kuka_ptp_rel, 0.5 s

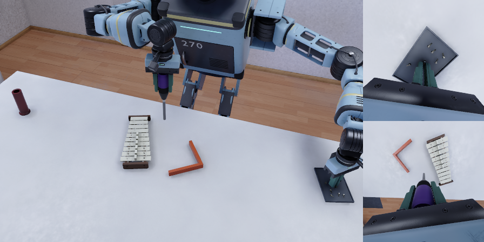R joints 131 17 -84 93 -80 98 -119, 493 -34 268, 5 0 -100, 26 -96 1, 38. L joints 107 70 -96 67 93 -72 -141, 497 602 17, 0 0 -100, 68 -74 1, 6. Torso joints 380. Base. Camera 1372 341 965, -70 -25 -67, -33 94 0

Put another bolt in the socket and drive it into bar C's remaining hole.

R: PTP_REL {A1 -0.01, A2 -0.05, A3 -0.02, A4 -0.10, A5 -0.01, A6 0.00, A7 -0.05}
R: GRIP(1.5)
L: PTP_REL {A1 -0.29, A2 -0.24, A3 -0.01, A4 -0.45, A5 0.12, A6 0.26, A7 -0.22}
L: GRIP(2.5)
